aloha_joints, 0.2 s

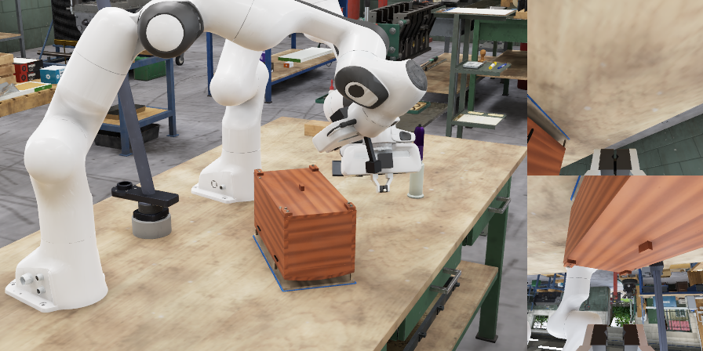R joints 33 29 0 88 34 97 42, 479 58 280, -71 21 -67, -27 -96 0, 12. L joints -9 9 22 147 65 13 -103, 522 273 121, 24 -33 -91, 80 60 0, 2. Camera 1131 -1455 757, -46 83 -32, 88 48 -1
[-0.154, 0.166, 0.390, 2.564, 1.132, 0.231, -1.799, 0.02, 0.570, 0.514, 0.006, 1.532, 0.599, 1.698, 0.741, 0.15]

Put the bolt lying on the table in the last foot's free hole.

[-0.256, 0.123, 0.400, 2.528, 1.254, 0.490, -2.145, 0.00, 0.624, 0.624, 0.033, 1.317, 0.420, 1.784, 0.634, 0.15]
